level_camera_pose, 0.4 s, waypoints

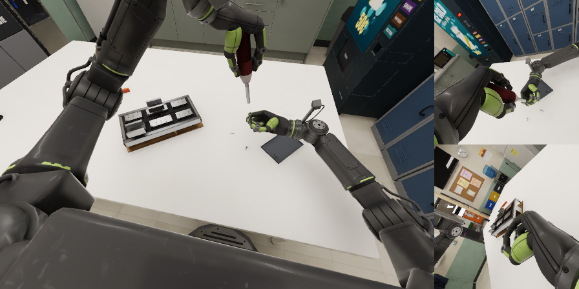R 103 421 365, -92 -5 -39, -39 16 91, 0, tips 18 41 105, 19 54 107, 6 45 63, -10 43 56, -22 42 51. L 68 216 366, 19 98 -2, -87 16 -46, 26, tips 14 -23 124, 24 -63 125, 6 -65 125, -10 -42 57, -22 -41 51. Base. Head 12 56. Camera 556, 0 83 56, 100 0 0
R526605341408495461461516591000t500500500i500500500m500500500r500500500l500500500 L517554342519598498413516454026t500500500i500500500m500500500r500500500l500500500 B500500500 E500500

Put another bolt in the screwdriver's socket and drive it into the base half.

R523603341409482462461500592000t501503499i500497498r500500501l501498502 L518553342519598498413516454012t500486497i499508497m500507497r500501500l501501500 B500499500 E503500
